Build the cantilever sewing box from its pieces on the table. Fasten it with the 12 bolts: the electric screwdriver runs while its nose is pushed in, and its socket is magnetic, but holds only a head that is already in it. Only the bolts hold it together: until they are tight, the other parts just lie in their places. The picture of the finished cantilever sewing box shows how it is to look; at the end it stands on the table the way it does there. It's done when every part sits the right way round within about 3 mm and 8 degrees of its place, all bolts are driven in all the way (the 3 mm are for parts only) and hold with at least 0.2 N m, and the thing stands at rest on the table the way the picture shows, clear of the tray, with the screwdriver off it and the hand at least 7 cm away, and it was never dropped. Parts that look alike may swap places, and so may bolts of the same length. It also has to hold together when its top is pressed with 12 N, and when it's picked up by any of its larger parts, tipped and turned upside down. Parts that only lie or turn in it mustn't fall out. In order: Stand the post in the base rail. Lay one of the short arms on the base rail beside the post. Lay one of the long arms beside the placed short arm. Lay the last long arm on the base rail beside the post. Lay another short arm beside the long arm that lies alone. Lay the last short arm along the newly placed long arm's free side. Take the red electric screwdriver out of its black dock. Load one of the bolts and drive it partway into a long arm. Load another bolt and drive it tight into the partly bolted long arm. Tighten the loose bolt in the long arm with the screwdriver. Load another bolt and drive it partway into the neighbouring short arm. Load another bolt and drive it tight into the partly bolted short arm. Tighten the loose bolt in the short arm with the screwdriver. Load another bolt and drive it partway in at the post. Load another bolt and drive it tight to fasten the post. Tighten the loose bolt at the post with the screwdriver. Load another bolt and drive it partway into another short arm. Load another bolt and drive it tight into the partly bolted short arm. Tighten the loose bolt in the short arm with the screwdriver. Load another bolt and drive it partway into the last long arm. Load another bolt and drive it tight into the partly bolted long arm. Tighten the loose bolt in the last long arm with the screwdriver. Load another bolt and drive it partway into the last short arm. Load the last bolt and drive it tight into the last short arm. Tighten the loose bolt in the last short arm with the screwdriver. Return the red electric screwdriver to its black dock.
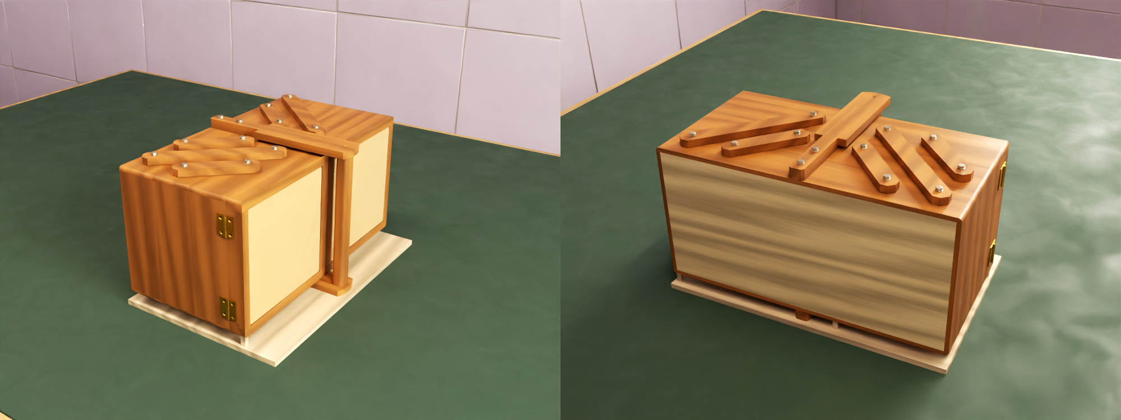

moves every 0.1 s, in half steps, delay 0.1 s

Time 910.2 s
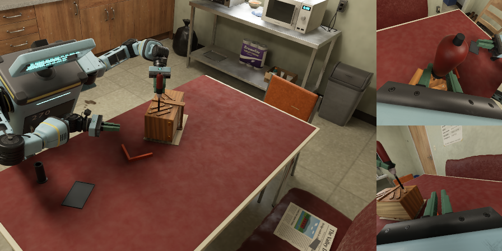C536 R440735558599510507507500400011e349715487 L482716612505568426400500494033e434702711

L499502502
L500502500
hold
hold
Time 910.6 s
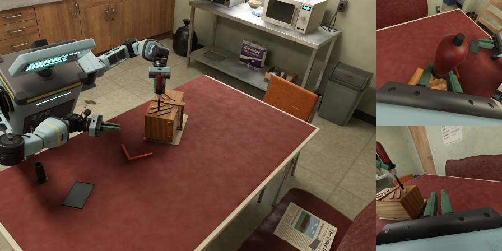C536 R440735558599510507507500400011e349715487 L482717613505568426400500494033e433702711

hold
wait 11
L500500500
L500504500
L500506500
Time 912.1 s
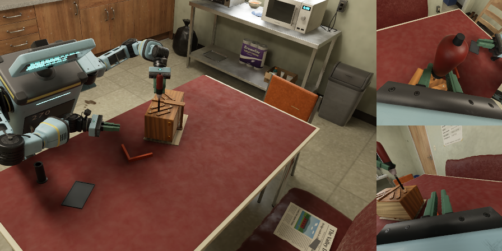C536 R440735558599510507507500400011e349715487 L482717612505568426400500494033e434702711

L499506502
L499506502
L500506500
L499504502
